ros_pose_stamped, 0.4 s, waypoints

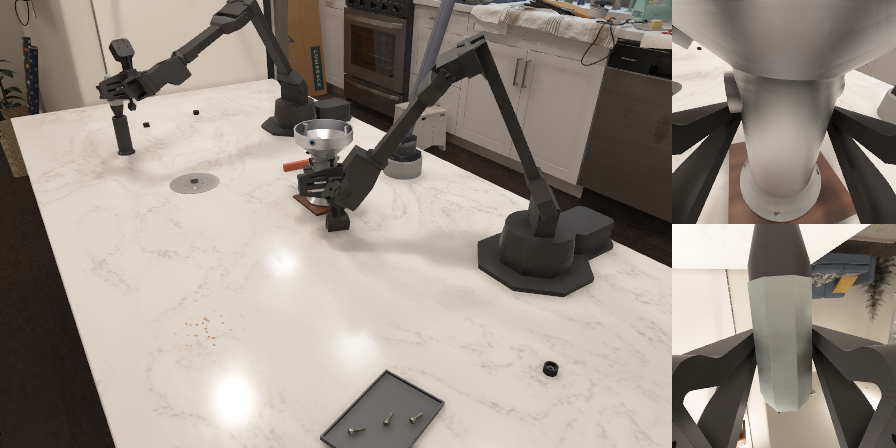R 579 -540 180, 28 -93 -24, 96 29 0, 34. L 262 36 84, -32 -94 -13, -95 32 -1, 61. Camera 831 974 565, -47 -73 -49, -84 54 0
right_pose: {position: {x: 0.5794, y: -0.5404, z: 0.1802}, orientation: {x: 0.469, y: 0.634, z: -0.366, w: 0.495}}
right_gripper: {position: 0.0340}
left_pose: {position: {x: 0.2618, y: 0.0355, z: 0.0839}, orientation: {x: 0.436, y: -0.612, z: 0.386, w: 0.535}}
left_gripper: {position: 0.0612}

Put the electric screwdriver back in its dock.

right_pose: {position: {x: 0.5795, y: -0.5400, z: 0.1711}, orientation: {x: 0.461, y: 0.640, z: -0.360, w: 0.499}}
right_gripper: {position: 0.0297}
left_gripper: {position: 0.0573}
